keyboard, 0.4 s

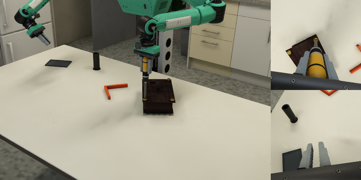R -510 672 1933, 68 70 -20, -29 0 -96, 14. L 53 627 1437, -2 100 -2, -80 0 60, 30. Base. Camera 860, 0 45 89, 100 -1 0

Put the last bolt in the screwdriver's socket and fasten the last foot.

L> s1 x10
